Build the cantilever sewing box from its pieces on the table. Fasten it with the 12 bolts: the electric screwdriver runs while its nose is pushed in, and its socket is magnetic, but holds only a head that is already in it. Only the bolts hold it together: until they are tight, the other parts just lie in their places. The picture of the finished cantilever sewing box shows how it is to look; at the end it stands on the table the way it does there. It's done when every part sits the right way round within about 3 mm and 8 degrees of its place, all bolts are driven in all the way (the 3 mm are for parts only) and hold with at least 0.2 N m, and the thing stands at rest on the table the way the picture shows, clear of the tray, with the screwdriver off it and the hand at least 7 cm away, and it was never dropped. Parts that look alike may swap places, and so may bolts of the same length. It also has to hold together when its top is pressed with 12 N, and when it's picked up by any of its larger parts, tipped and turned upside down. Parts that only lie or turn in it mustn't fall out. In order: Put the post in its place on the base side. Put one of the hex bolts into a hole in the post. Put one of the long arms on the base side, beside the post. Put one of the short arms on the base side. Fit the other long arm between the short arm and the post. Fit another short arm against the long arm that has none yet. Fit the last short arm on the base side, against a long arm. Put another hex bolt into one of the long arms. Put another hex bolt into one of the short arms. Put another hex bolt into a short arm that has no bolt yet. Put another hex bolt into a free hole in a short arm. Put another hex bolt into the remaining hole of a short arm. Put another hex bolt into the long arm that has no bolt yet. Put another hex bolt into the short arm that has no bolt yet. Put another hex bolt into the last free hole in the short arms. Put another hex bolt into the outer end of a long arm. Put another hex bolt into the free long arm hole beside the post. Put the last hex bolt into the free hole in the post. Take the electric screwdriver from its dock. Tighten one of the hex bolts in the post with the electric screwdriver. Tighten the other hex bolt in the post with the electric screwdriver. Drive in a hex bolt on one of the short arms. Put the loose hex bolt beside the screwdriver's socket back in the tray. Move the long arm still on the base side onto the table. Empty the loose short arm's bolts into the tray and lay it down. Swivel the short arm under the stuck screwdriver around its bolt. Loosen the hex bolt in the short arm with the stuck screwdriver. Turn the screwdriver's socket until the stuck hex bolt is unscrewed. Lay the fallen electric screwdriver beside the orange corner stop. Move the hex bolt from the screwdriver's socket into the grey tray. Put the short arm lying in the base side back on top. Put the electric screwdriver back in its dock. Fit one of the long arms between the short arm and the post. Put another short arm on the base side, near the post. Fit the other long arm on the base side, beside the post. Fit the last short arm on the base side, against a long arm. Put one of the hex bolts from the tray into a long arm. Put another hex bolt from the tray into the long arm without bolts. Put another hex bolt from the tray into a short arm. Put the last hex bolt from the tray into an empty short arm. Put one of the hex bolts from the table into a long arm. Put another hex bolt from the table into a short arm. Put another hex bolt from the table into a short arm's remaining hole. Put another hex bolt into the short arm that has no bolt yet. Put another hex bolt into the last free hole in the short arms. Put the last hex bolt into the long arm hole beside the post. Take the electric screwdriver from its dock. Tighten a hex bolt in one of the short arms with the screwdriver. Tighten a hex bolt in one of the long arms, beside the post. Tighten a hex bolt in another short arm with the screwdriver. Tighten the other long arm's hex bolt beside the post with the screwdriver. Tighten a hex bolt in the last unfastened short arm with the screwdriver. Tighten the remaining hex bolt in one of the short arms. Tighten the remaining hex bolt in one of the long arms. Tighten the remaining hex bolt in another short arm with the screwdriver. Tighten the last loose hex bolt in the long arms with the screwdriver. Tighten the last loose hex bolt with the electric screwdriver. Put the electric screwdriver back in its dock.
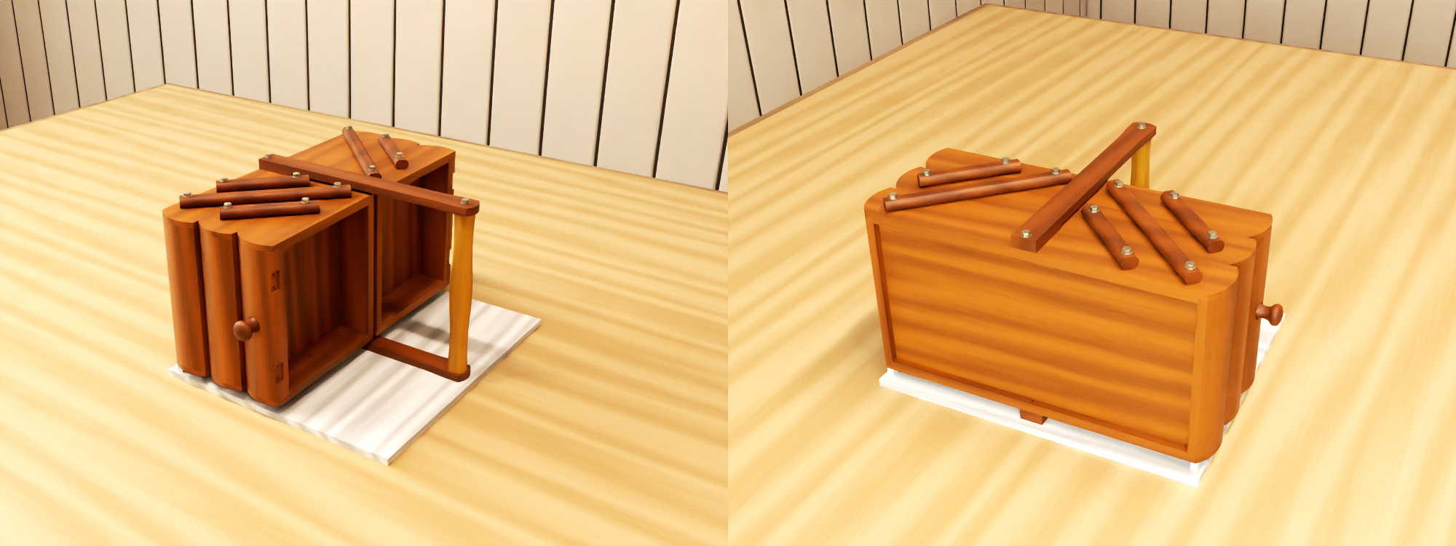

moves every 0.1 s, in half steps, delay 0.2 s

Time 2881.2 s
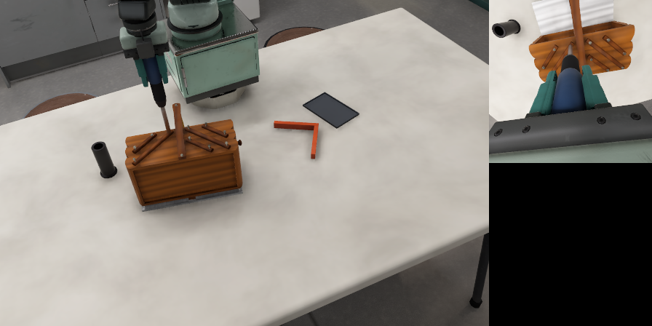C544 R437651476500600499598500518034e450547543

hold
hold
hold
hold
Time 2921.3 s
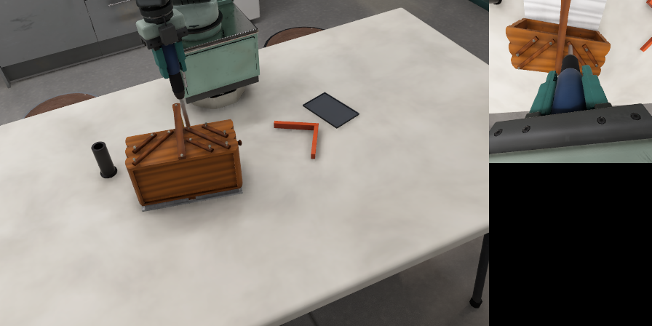C544 R447650482507599492584499555034e450545553

R500498500503538497500
R500498500503538497500
R500498500503538497500
R500498500501526499500
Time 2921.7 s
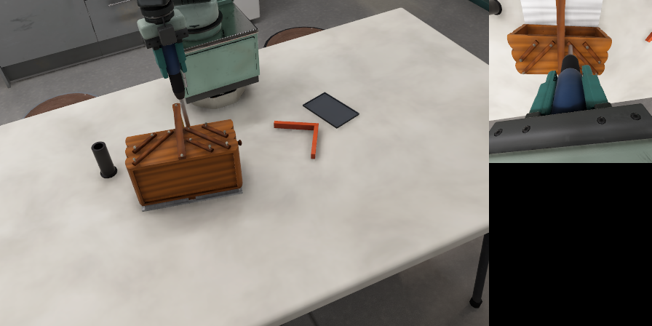C544 R447650481506600492594497533034e450545553

hold
R500498500500502500500
hold
hold
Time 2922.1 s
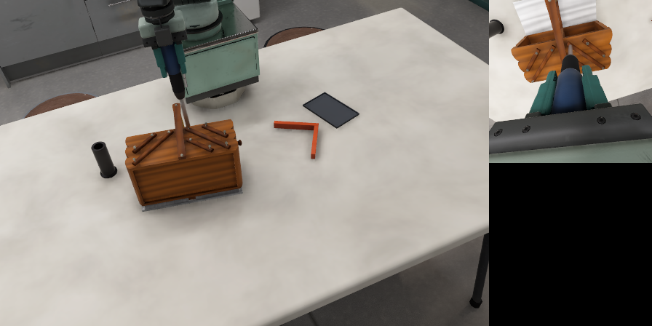C544 R447650481505600492598496518034e450545553

hold
hold
hold
hold
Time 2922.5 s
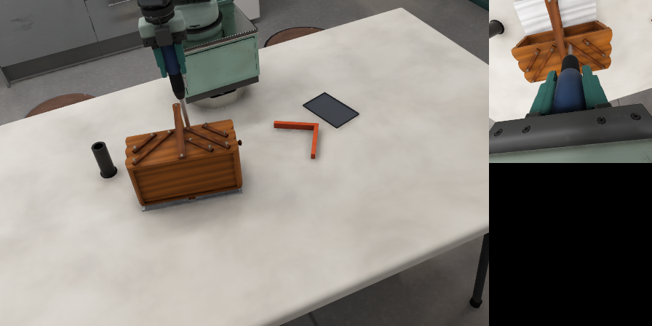C544 R447650481505600492598496518034e450545553

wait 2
R503498497501500501500
R507498490506500503500
R510498488508500506500
R510500485510500507500
R507500490507500504500
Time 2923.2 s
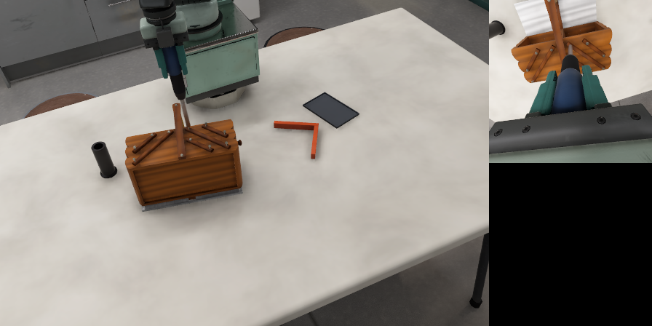C544 R449650480503600496598498517034e451545550

R504500496
hold
hold
hold
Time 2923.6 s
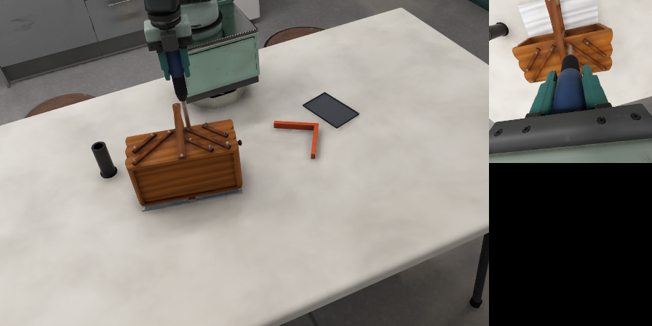C544 R450650478500600499598500517034e452546547

hold
hold
hold
hold
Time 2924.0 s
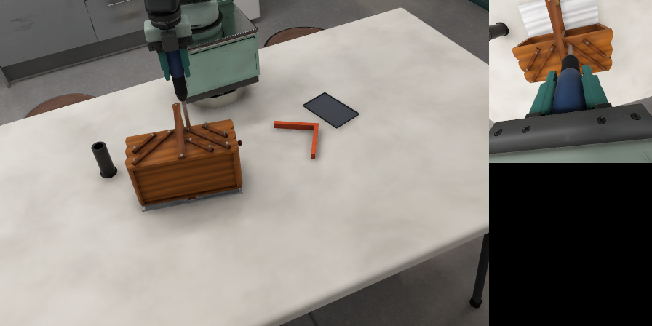C544 R450650478500600499598500517034e452546547

hold
hold
hold
R500498500
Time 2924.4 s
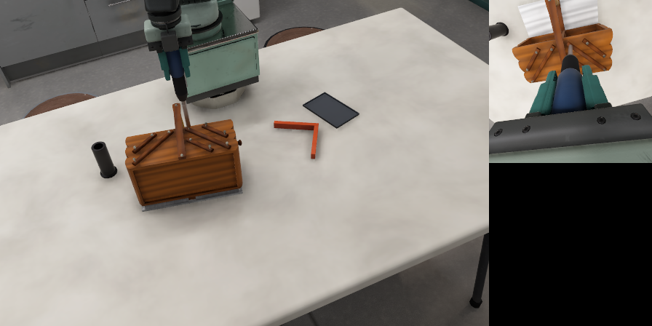C544 R450650479500600499598500517034e452546547

R499498499
hold
hold
R500500500
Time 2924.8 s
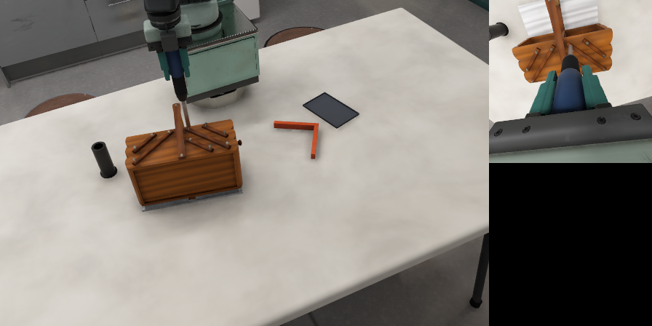C544 R449650478501600499598500517034e452546547

R500502500
R500506500
R500510500
R500510500
R500508500
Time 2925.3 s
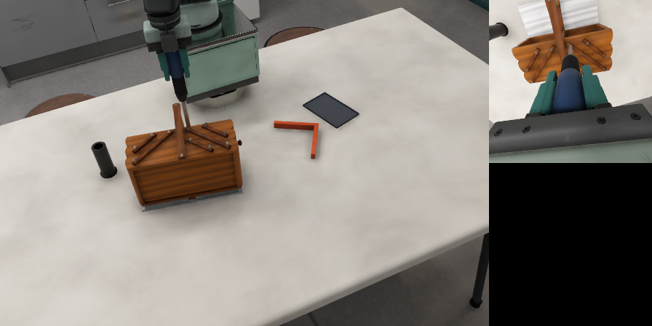C544 R449650478501600499598499517034e452546547

R500508500
hold
hold
R500508500
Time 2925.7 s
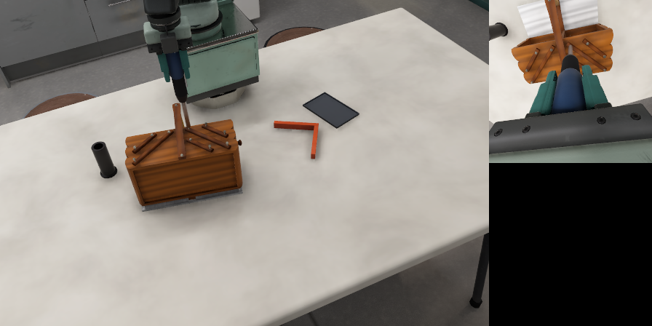C544 R449651478501600499598499517034e452546546

hold
hold
hold
hold
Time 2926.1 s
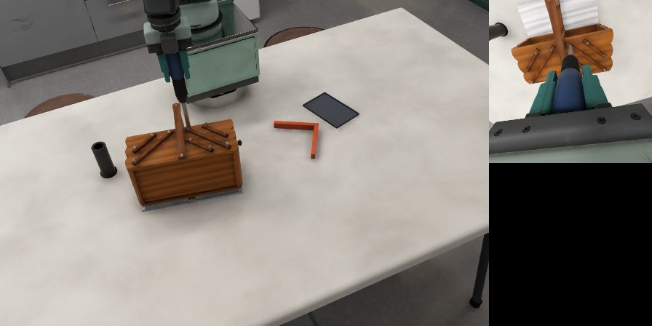C544 R449651478501600499598499517034e452546546

R500508500
hold
hold
hold
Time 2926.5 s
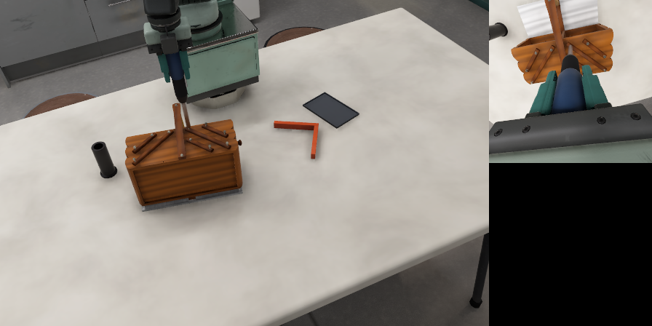C544 R449651478501600499598499517034e452546546

hold
R500508500
hold
hold
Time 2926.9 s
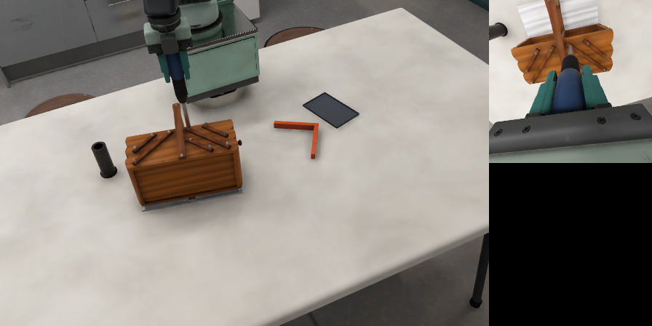C544 R449651478501600499598499517034e452546546

hold
hold
R500508500
hold
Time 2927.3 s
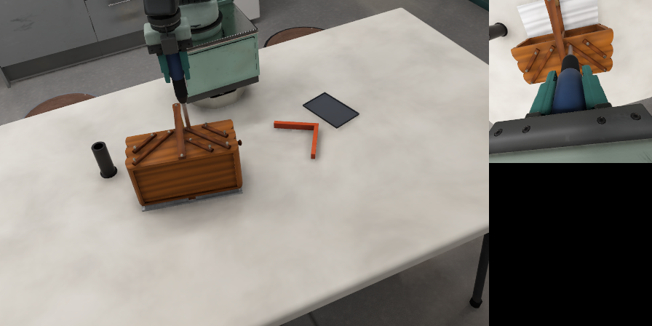C544 R449651478501600499598499517034e452546546

hold
hold
hold
R500508500
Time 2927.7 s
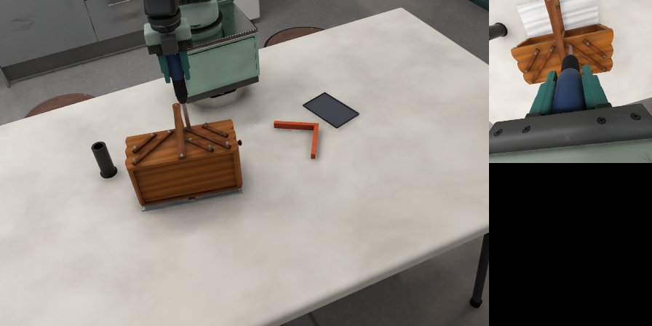C544 R449651478501600499598499517034e452546546

hold
hold
hold
R500508500
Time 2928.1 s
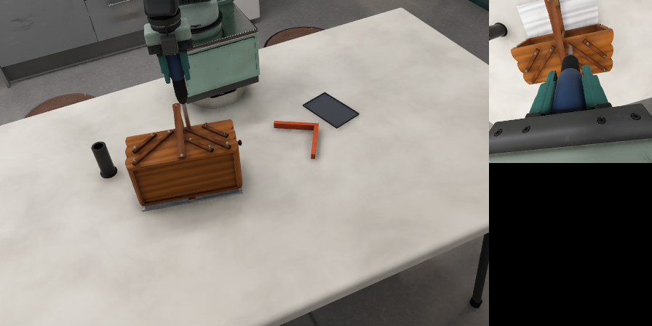C544 R449652478501600499598499517034e452546546

hold
hold
hold
hold
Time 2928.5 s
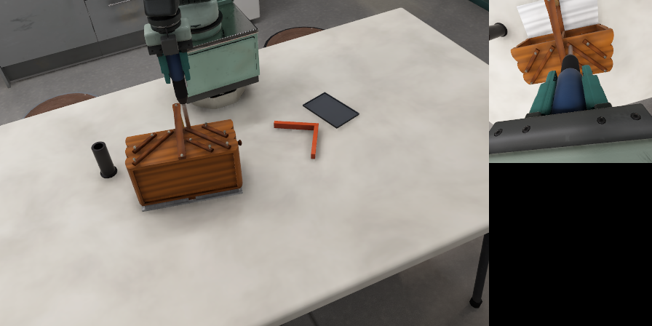C544 R449652478501600499598499517034e452546546

R500508500
hold
hold
hold
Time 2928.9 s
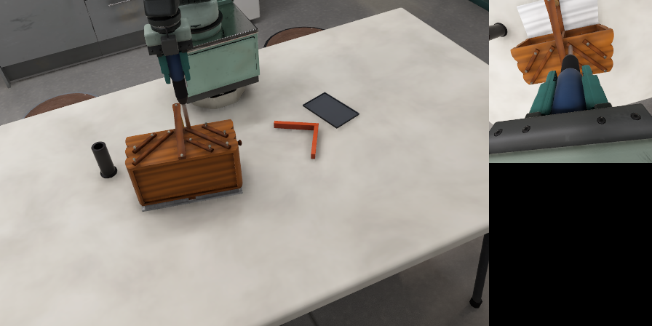C544 R449652478501600499598499517034e452546545

R500508500
hold
hold
hold
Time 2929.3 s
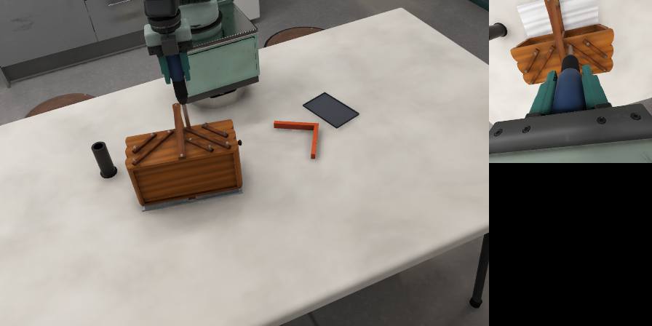C544 R449652478501600500598499517034e452546545

R500508500
hold
hold
hold
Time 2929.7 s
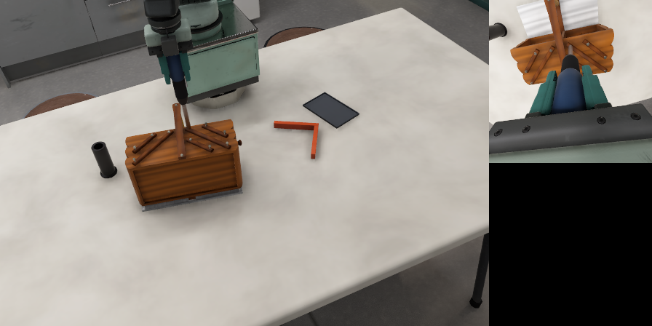C544 R449652478501600500598499517034e452546545

R500508500
hold
hold
hold
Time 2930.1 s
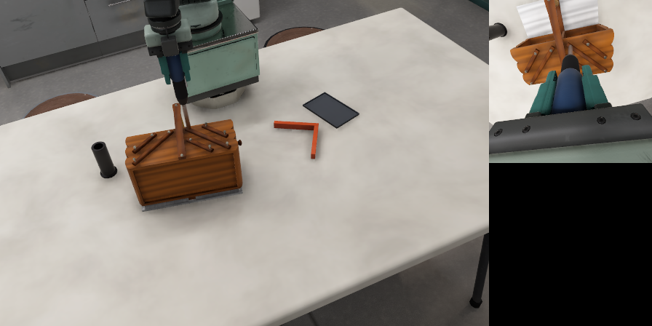C544 R449652478501600500598499517034e452547545

R499508501
hold
hold
hold
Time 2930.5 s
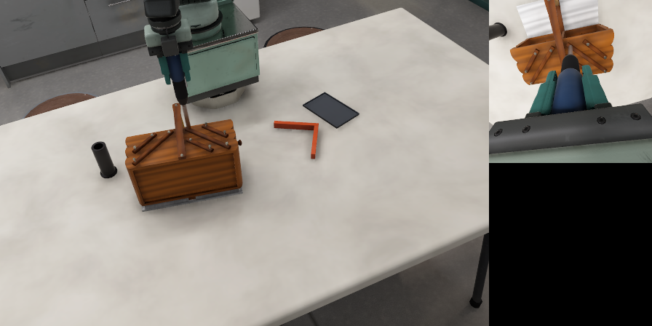C544 R449652478501600499598499517034e452546545

hold
hold
hold
hold
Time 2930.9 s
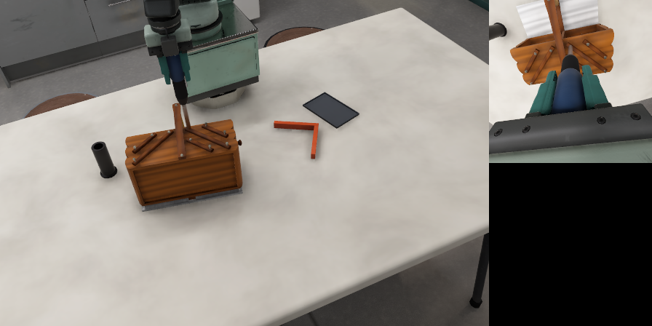C544 R449652478501600499598499517034e452546545

hold
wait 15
R500506500
R500502500
R500498500
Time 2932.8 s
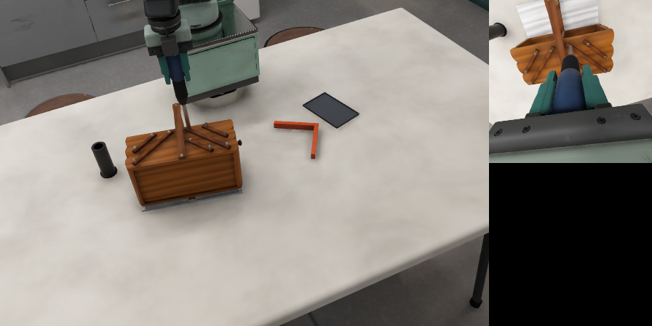C544 R449652478501600499598499517034e452546545

R500496500
R500494500
R500492500
R500488500
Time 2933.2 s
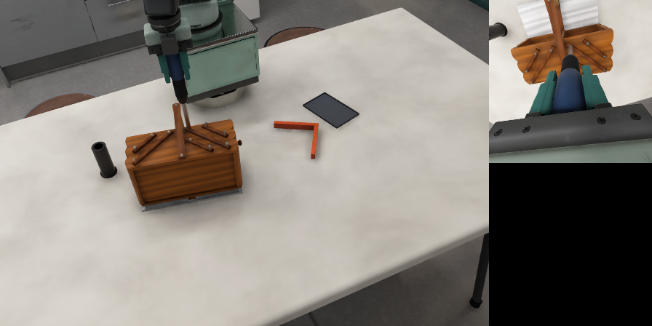C544 R449651478501600499598499517034e452546546

hold
hold
hold
hold
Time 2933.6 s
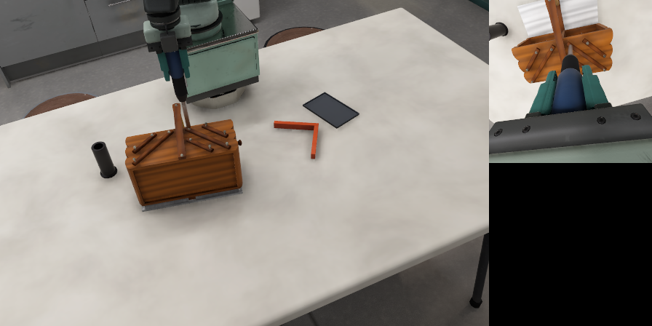C544 R449650478501600499598499517034e452546547

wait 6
R500494500
R500484500
R510478499
R530484500
R545494499501500501500
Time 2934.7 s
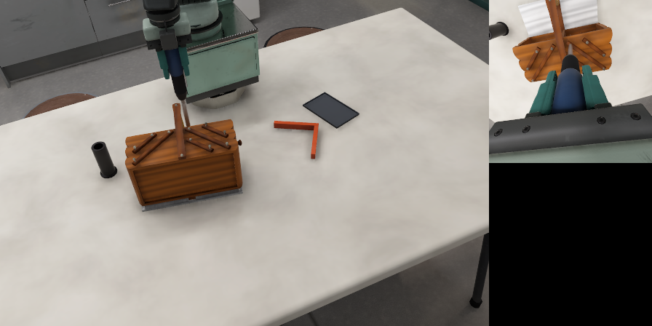C544 R450647478501600499598499517034e452546548

R547498497
R540500499
R524506499
R510508499
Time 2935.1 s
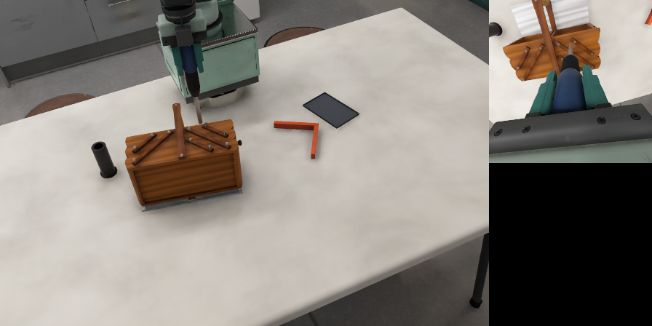C544 R460647478500600500598500517034e454546548

hold
hold
R500498500
hold
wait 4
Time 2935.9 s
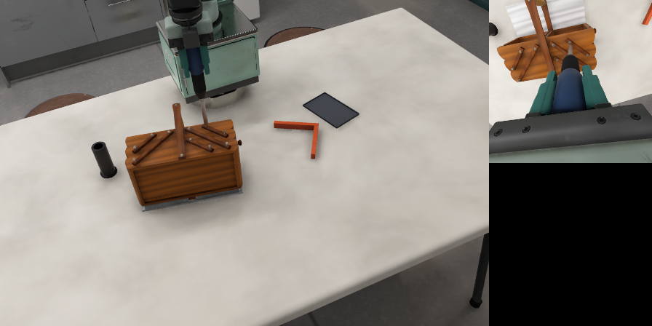C544 R461648478500600500598500517034e454546547

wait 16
R500498503
R500498506
R498498507
R498500507
R498500507
R500500506
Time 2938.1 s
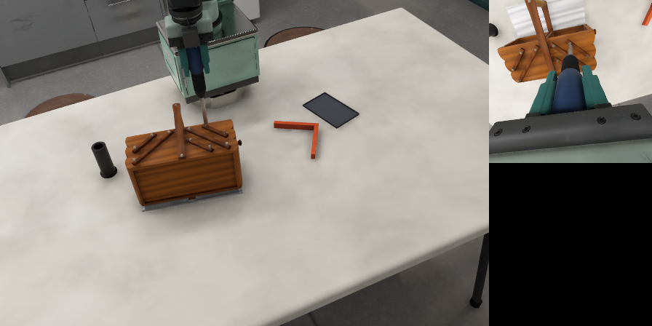C544 R461648479500600499598500517034e454546548

R500500503
hold
hold
hold
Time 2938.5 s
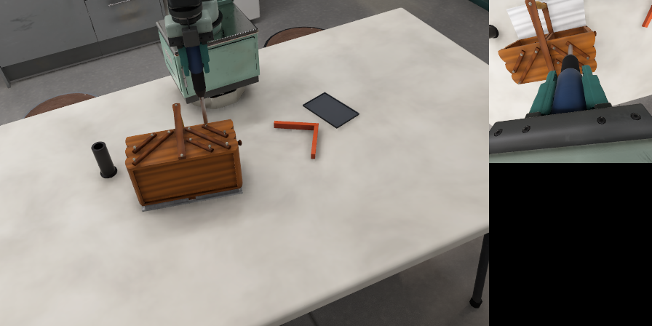C544 R461649480500600500598500517034e454546549

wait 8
R500500500
hold
R500500500
R500500500
R500500500500498500500
R500500500500486500500
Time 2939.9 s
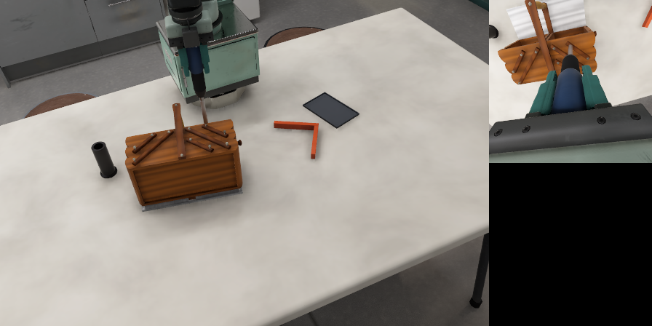C544 R461649480500600500598500517034e454546548

R500500500500470500500
R500498500500464500500
R500498500500462500500
R500498500500462500500
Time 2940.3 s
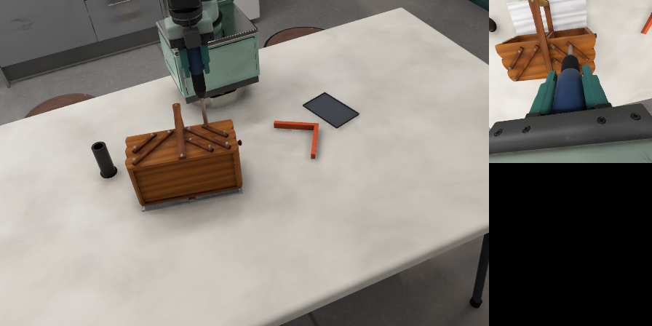C544 R461650480500600500595500532034e454546548

R500498500500466500500
R499498501500492500500
R499498501500520500500
R500498500500534500500
